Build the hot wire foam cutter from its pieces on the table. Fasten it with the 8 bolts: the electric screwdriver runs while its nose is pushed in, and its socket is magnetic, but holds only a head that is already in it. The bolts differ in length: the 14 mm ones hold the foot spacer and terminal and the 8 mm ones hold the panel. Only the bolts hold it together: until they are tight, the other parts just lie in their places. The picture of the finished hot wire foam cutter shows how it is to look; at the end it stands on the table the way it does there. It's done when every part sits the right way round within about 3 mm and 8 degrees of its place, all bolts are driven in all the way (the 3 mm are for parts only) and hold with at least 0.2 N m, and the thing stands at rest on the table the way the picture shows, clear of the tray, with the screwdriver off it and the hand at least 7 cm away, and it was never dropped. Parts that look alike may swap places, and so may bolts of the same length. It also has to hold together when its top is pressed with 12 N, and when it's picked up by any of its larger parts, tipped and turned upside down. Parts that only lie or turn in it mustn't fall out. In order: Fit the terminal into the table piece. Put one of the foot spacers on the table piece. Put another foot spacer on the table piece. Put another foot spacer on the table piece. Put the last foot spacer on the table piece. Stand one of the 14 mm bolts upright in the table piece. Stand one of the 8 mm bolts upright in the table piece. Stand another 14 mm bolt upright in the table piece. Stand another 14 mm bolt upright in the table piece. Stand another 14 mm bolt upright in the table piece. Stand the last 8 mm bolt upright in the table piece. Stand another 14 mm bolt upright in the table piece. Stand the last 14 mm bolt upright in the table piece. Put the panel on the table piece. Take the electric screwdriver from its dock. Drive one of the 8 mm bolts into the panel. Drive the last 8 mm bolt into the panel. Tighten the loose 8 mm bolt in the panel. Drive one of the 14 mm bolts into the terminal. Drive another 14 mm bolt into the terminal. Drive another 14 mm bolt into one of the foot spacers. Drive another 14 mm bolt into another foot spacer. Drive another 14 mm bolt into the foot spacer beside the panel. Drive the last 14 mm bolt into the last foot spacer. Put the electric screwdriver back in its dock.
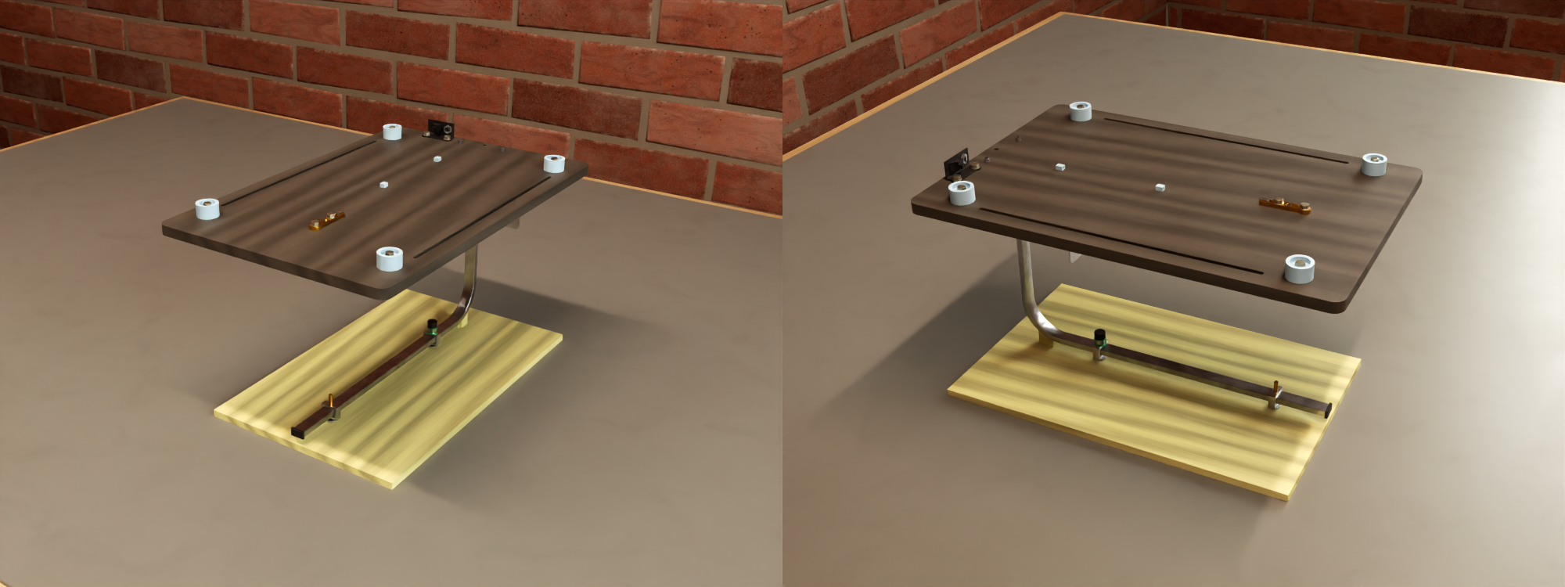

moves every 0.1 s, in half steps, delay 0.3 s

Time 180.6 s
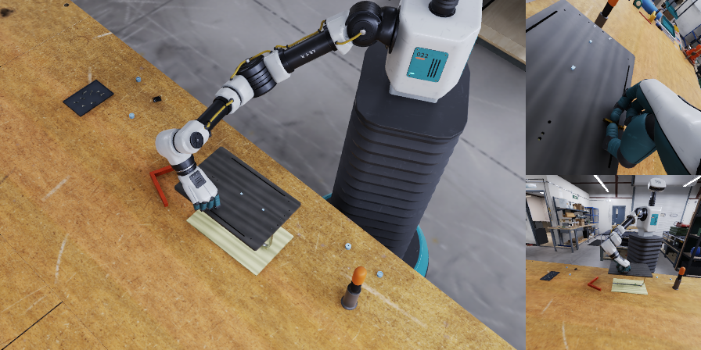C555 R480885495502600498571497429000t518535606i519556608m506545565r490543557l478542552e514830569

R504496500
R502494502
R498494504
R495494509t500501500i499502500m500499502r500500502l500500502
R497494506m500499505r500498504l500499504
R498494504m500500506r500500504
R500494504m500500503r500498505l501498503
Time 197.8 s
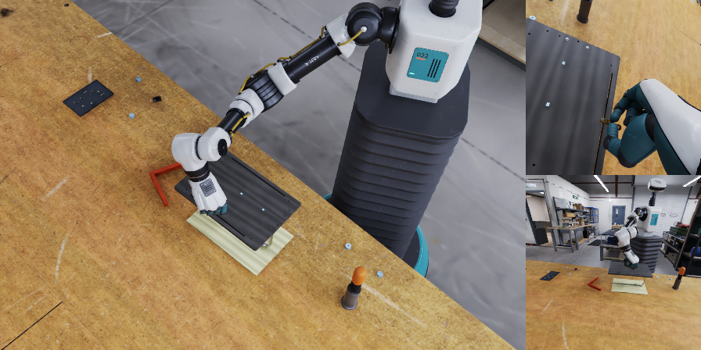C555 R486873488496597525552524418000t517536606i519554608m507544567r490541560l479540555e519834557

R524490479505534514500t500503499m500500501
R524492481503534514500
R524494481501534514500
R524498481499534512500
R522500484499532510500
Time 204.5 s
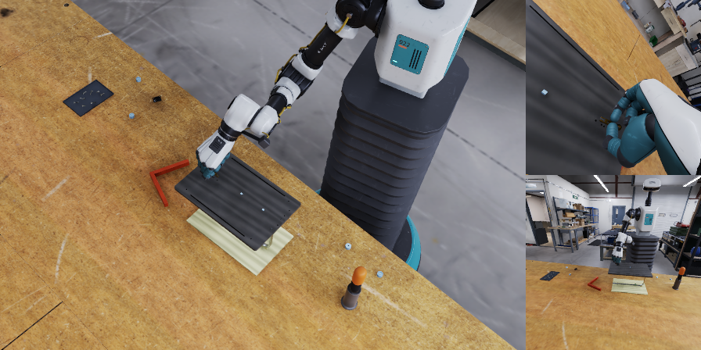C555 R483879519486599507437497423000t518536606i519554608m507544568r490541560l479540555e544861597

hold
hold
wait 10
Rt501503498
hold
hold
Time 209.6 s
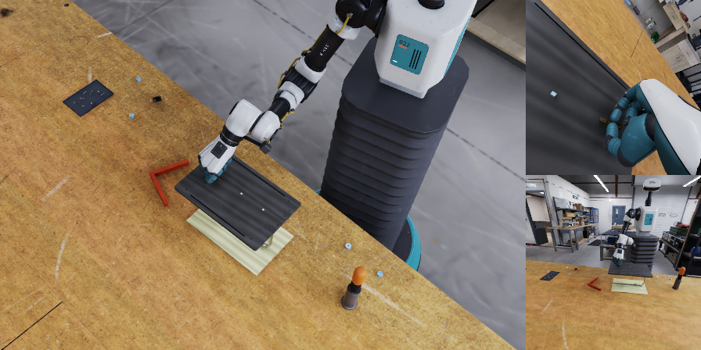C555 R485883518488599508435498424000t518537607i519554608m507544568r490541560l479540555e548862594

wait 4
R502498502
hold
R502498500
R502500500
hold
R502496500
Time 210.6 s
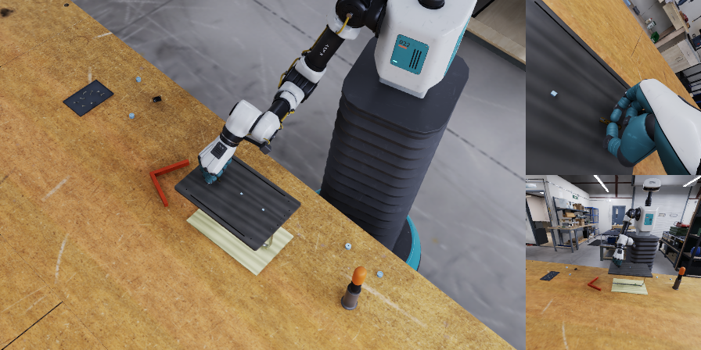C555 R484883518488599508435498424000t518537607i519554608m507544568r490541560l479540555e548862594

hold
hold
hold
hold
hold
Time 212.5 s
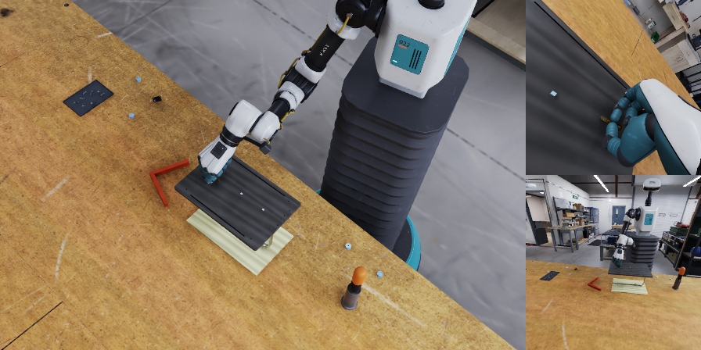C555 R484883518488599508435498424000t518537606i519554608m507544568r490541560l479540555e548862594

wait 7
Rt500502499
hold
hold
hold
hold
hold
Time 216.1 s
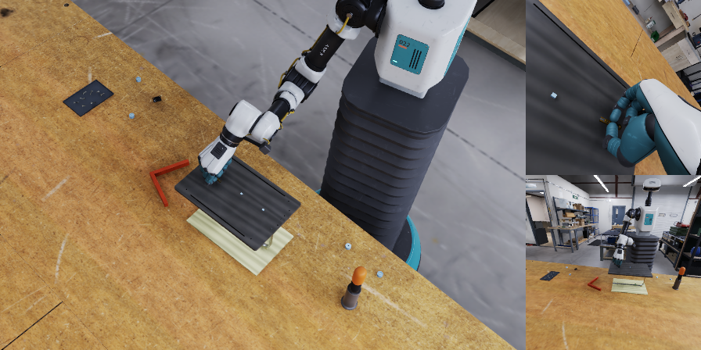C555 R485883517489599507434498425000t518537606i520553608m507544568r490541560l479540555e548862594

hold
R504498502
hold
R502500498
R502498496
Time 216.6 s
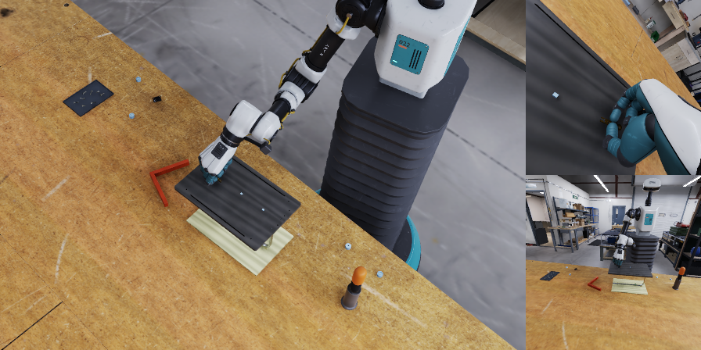C555 R485884517489599507434498425000t518537607i520553608m507544568r490541560l479540555e548862594

hold
R502496496
R502498498
R504498500
R506498501
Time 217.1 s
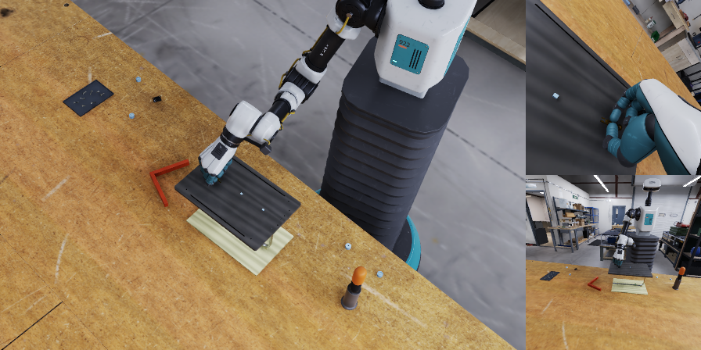C555 R485884517489599507434498425000t518536606i520553608m507544568r490541560l479540555e548862594

R506498501
R504498502
hold
R502496498t501503499
hold
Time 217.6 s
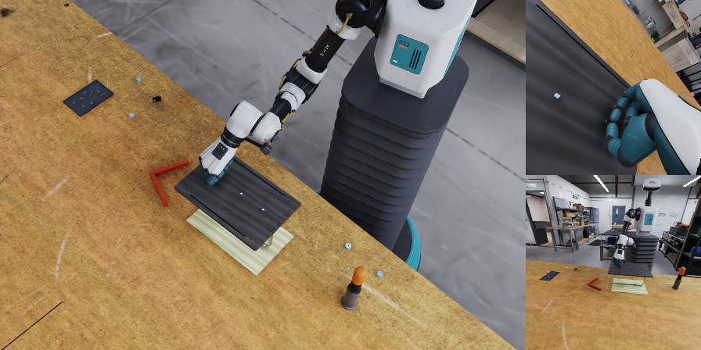C555 R485884517489599507434498425000t518536606i519553608m507544568r490541560l479540555e549863594

R500498496
Ri500498499
R502498498
R504498500
hold
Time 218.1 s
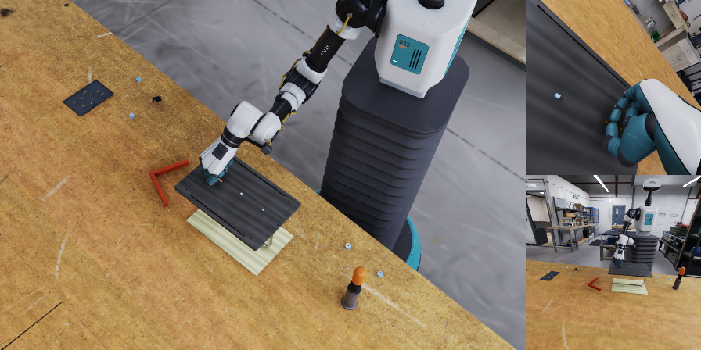C555 R485884517489599507434498425000t518537607i520552608m507544568r490541560l479540555e549863594

hold
hold
hold
hold
Rt500503498
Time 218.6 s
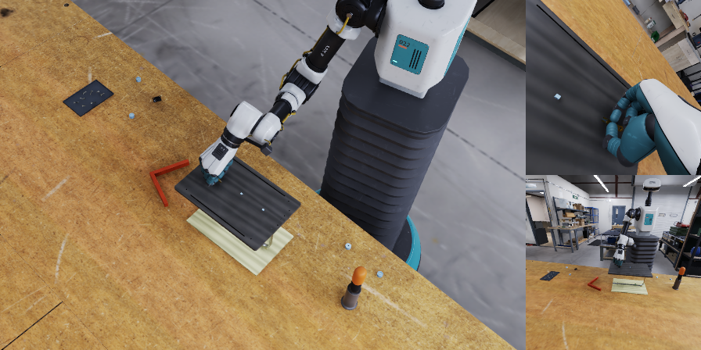C555 R485884517489599507434498425000t518537607i519552607m507544568r490541560l479540555e549863594

hold
hold
hold
hold
hold
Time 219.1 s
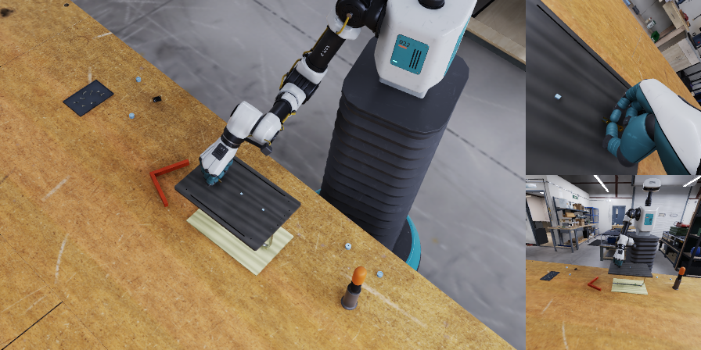C555 R485884517489599507434498425000t518537607i519552607m507544568r490541560l479540555e549863594

Ri500499500
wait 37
R504494500
R504490500
R499480492506494499500
R490468483512484499500
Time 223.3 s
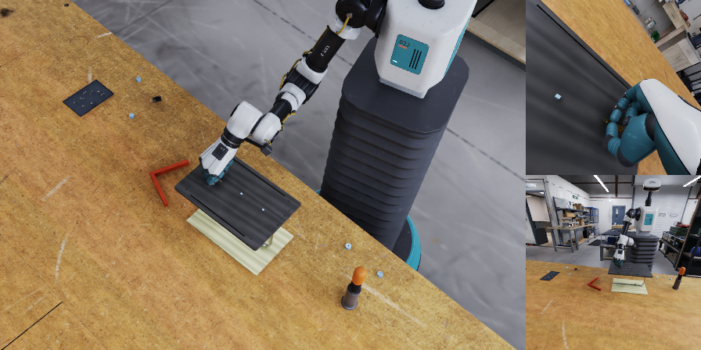C555 R485884517489599507434498425000t518537607i519552608m507544568r490541560l479540555e549863594

R483462474518476496500
R483466468520472496500
R482468464520468496500
R484472465517466494500
R484474467515466494500
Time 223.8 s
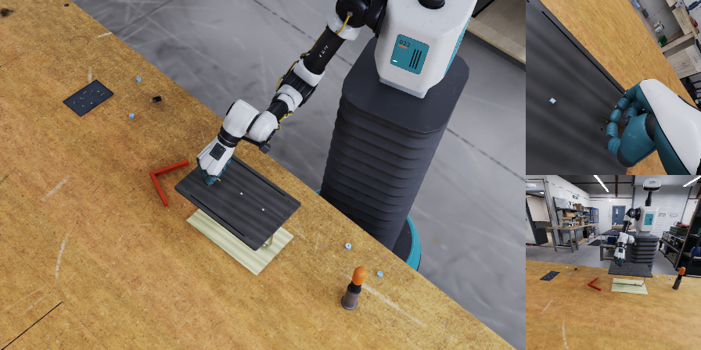C555 R484879514489599513441504419000t518537607i519552608m507544568r490541560l479540555e545860587

R485478469513466493500
R485482469511464493500
R483482470509464493500
R483484470507464493500
R483486472505464493500
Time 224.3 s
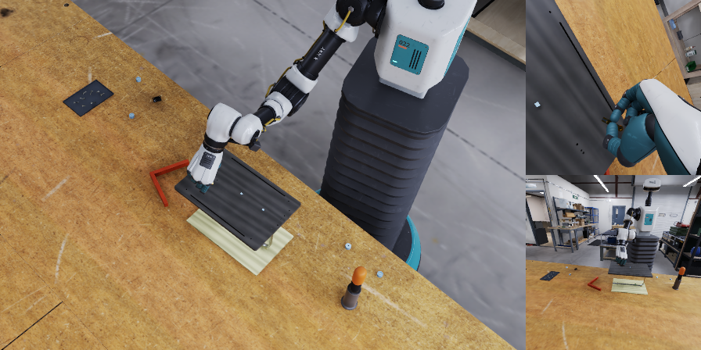C555 R479873506488596525467520408000t518537607i519552608m507544568r490541560l479540555e537853572

R485488473503462494500
R487490473499462494500
R487492473497464492500
R487496475497464492500
R488498477497468494500
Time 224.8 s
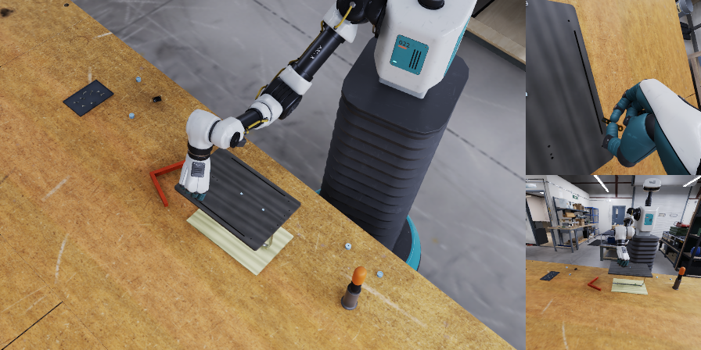C555 R474871498486595527500527404000t518537607i519552608m507544568r490541560l479540555e531843561

R490500481496472496500
R493500487496478496500
R495500492496484496500
R497498494498490498500
hold
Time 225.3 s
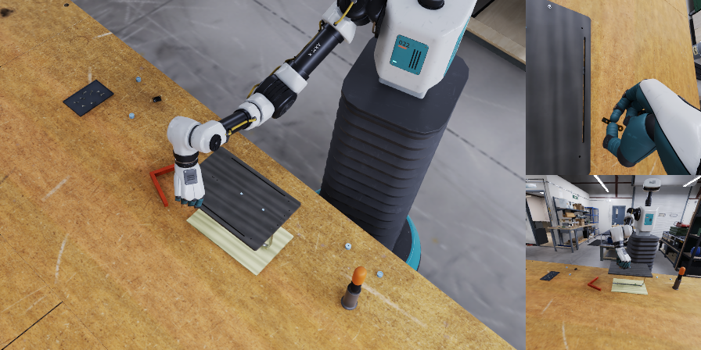C555 R470871492484597521529525408000t518537607i519552608m507544568r490541560l479540555e526833554

hold
hold
hold
hold
B500499500
B498492500
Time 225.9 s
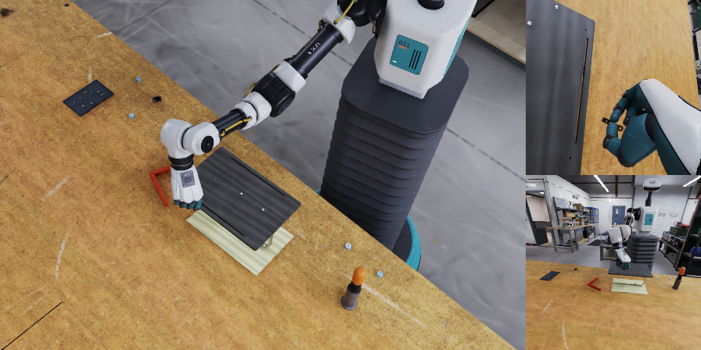C555 R469871490484597518537523410000t518537607i519552608m507544568r490541560l479540555e525830552

B495482500
B492474500
B491471500
B493475499
B496485499
hold
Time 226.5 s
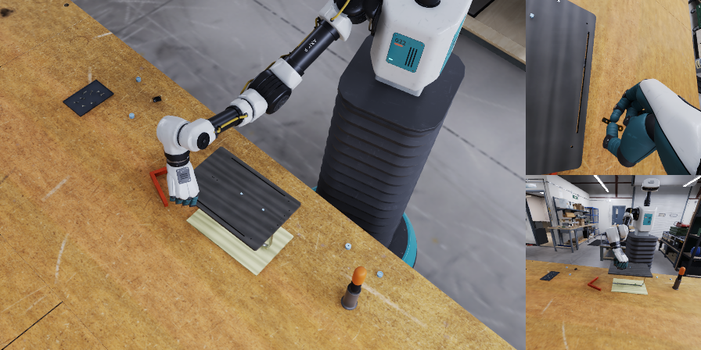C555 R464871494484597518537523410000t518537607i519552608m507544568r490541560l479540555e520830557

hold
hold
hold
hold
hold
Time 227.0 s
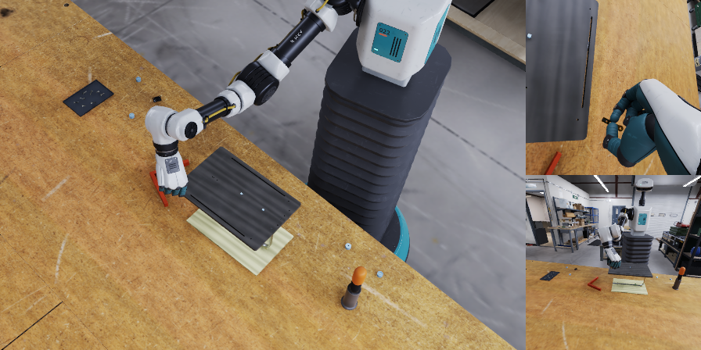C555 R459871500484597518537523410000t518537607i519552608m507544568r490541560l479540555e515830561

hold
hold
hold
hold
hold
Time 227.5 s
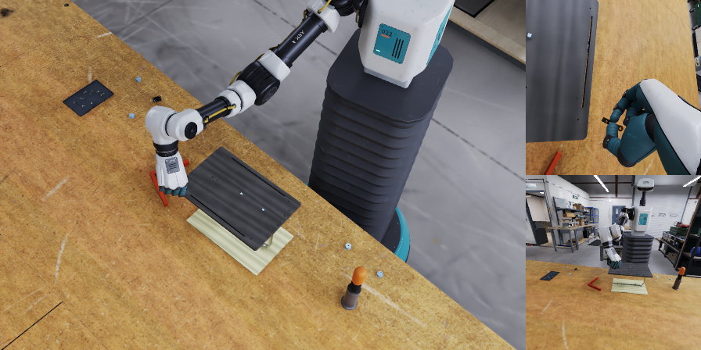C555 R458871501484597518537523410000t518537607i519552608m507544568r490541560l479540555e515830562

hold
hold
hold
hold
hold
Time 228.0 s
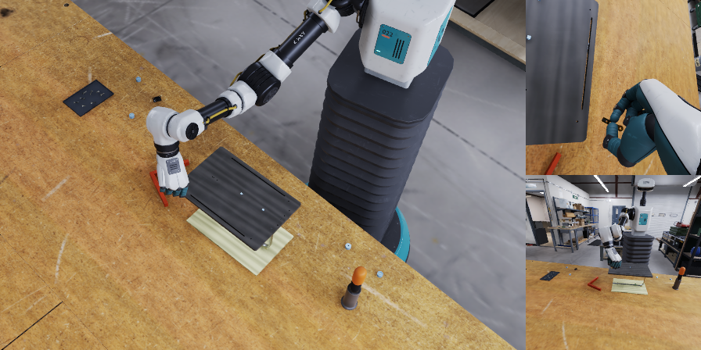C555 R458871500484597518537523410000t518537607i519552608m507544568r490541560l479540555e515830562

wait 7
R504496502
R516502500498490496500
R532510497495478490500
R546514493493470487500
R550516493490468485500
R550516493490468483500
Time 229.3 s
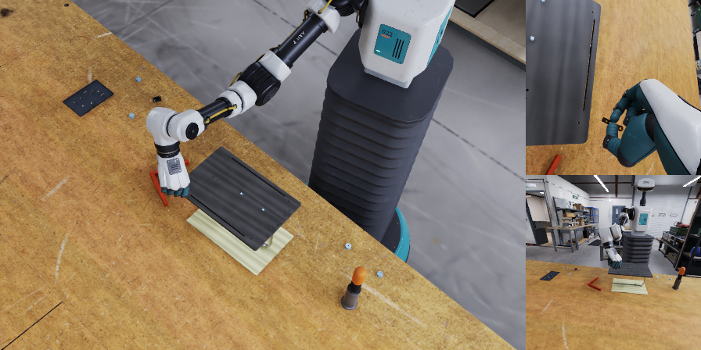C555 R460872500485597517541521411000t518537607i519552608m507544568r490541560l479540555e515830562

R550516493488468483500
R545514491488470485500
R540512494489474487500
R530508497491480491500
R522506498491486493500
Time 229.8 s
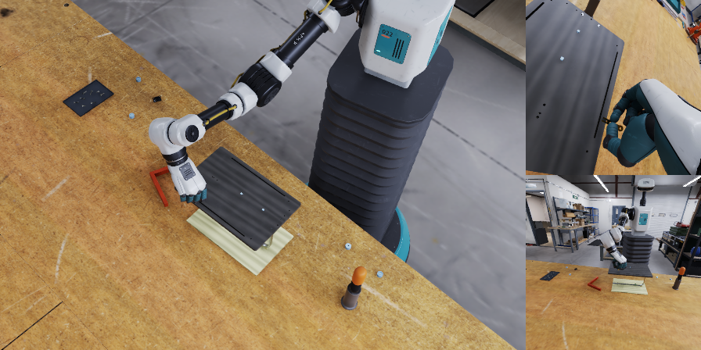C555 R472877497495600505566507425000t518537607i519552608m507544568r490541560l479540555e516831562

R516506500495492494500
R512508501498494496500
R508504501498496498500
hold
hold
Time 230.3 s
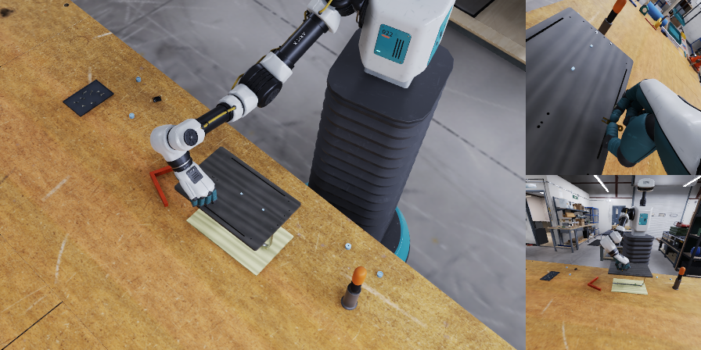C555 R478880496502600498576498435000t518537607i519552608m507544568r490541560l479540555e516831562

hold
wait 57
R502496504502502500500
R501496506506502497500
R499498508508502495500
R499496506507502493500
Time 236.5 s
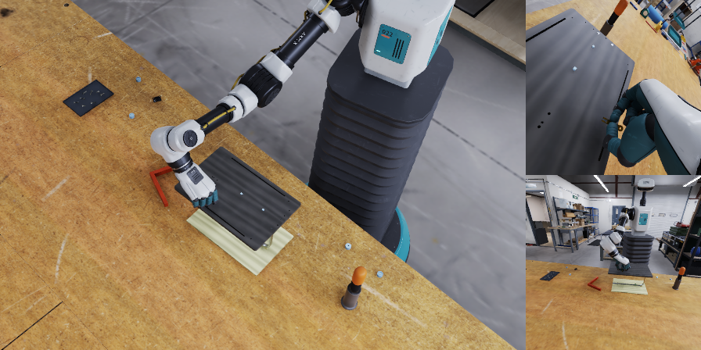C555 R478881496502600498576497436000t518537607i519552608m507544568r490541560l479540555e516831562

R500502504
R502506502
R504510502
R502504500
R502500500
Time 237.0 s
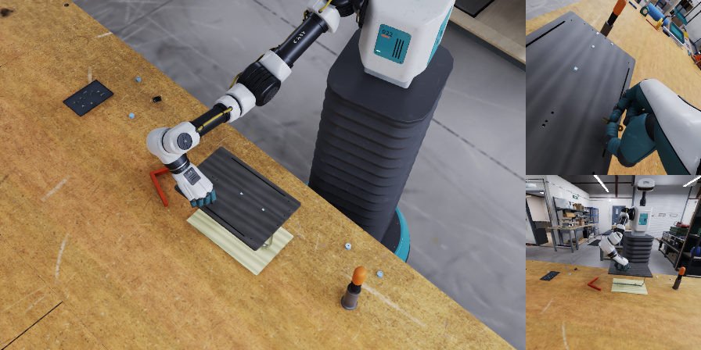C555 R477882497506600502575497434000t518537607i519552608m507544568r490541560l479540555e515827559

hold
hold
hold
hold
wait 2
R504496502
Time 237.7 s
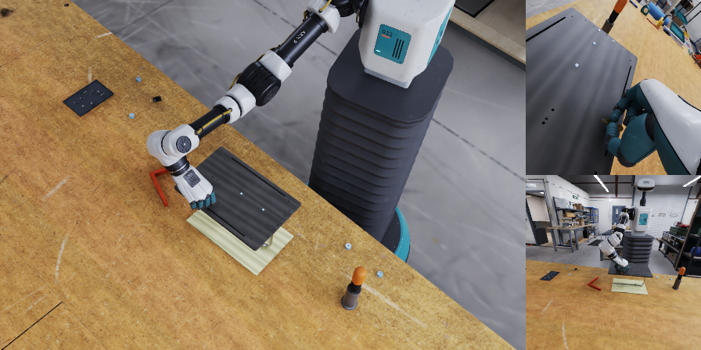C555 R477883497506600502575497434000t518537607i519552608m507544568r490541560l479540555e515826558

R506498501
R506500501
hold
R504500502
R504496502
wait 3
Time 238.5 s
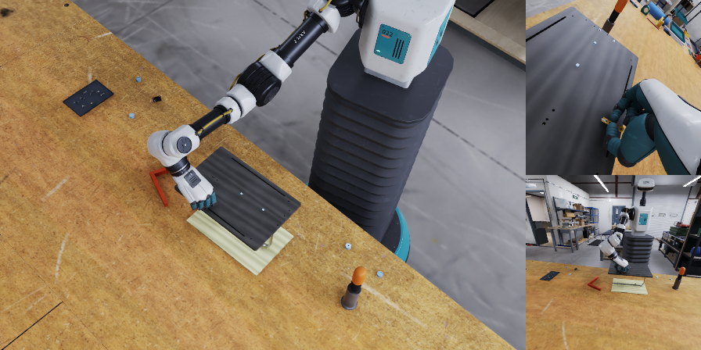C555 R477884497506600502575497434000t518537607i519552608m507544568r490541560l479540555e515826558

hold
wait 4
Rt500502499
Rt500501500i500499500
R502494502t500498500i500502500
Rt500496500i500504500
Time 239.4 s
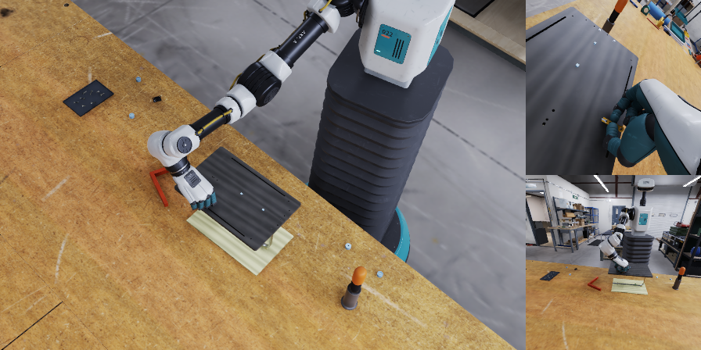C555 R478884497506600502575497434000t518537607i519552608m507544568r490541560l479540555e515827558

Rt500493501i499509500m500500501r500500501l500500501
Rt500497500i499507500m500500503r500499503l500500502
Rm500500504r500498503
Rm500500504r500499503l500500502
Rt500501499r500500502
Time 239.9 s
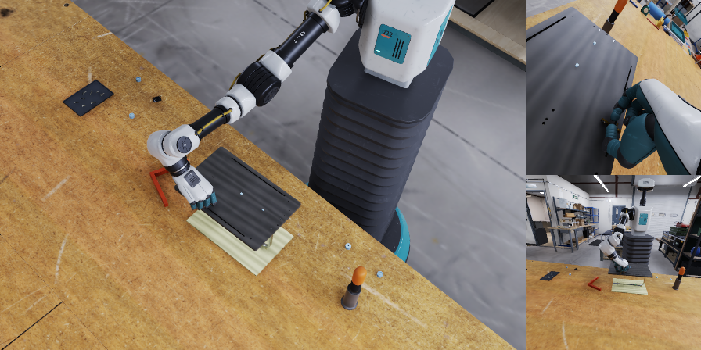C555 R477884497506600502575497434002t518533607i519557608m507544568r490541561l478540555e515826558

R504492502m499500502r500500502l501499502
R504486502
R504478502r500500501
R502470502498502502500i500501500l500500501
R500460498493502507500
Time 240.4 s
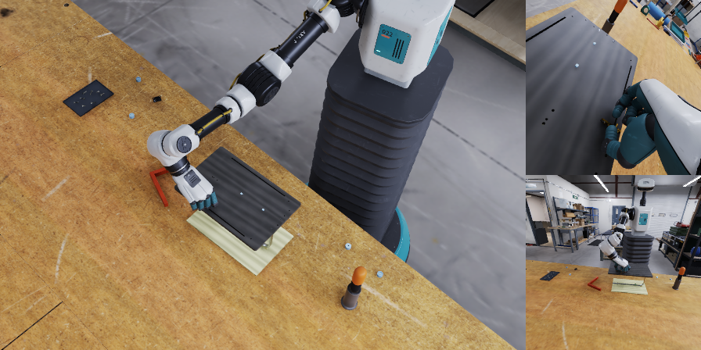C555 R477883497506600502575497434005t518533606i518561608m506543574r490540565l479540558e515826558

R498462496491500509500
R500474498
hold
hold
R502496500
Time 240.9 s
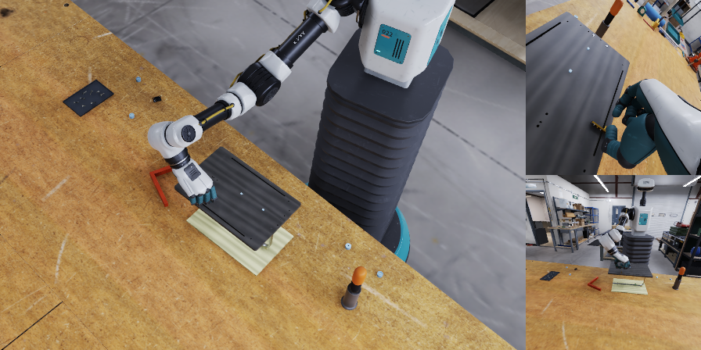C555 R476876496502600498575498434005t518533606i518562608m506543574r490540566l479539560e515830562

hold
hold
hold
hold
hold
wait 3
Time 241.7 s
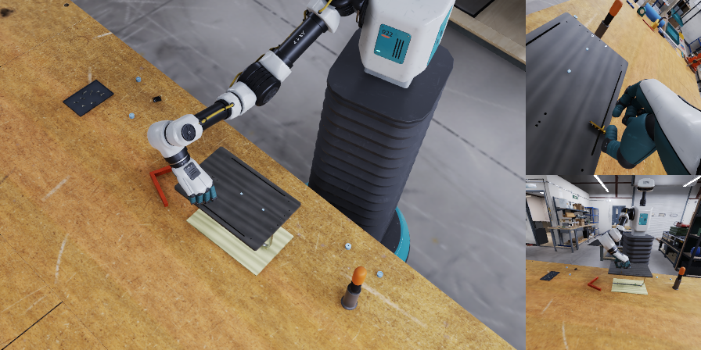C555 R476876496502600498575497434005t518533606i518562608m506543574r490540566l479539560e515830562

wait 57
R504502502500504500500i500499500
R507514505498510500500
R507524509498514500500
R507526511500514500500
R507522507500512500500
R504518504
R504512504
R502506502
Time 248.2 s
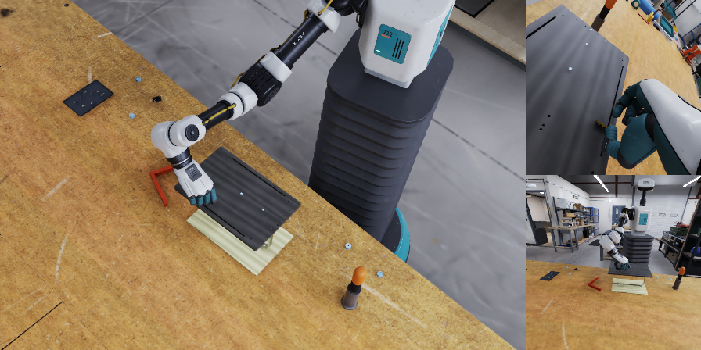C555 R477880497502600497570497428005t518533606i518561608m506543574r490540566l479539560e516835566

R502502502
R502500502
hold
R504496502
hold
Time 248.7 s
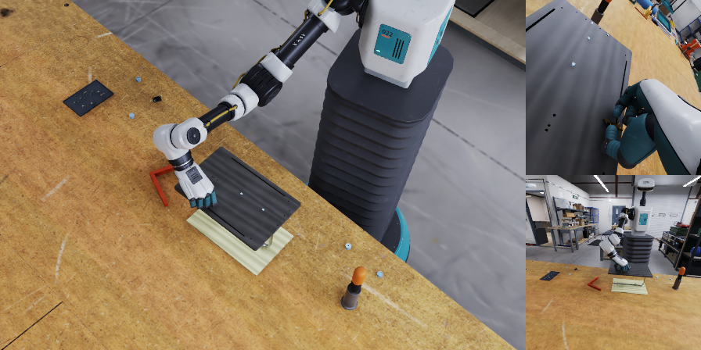C555 R477884498502600497567497426005t518533606i518561608m506543574r490540566l479539560e517837567

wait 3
R504498500
hold
R502500502
R502498502
R502498502
R504498502
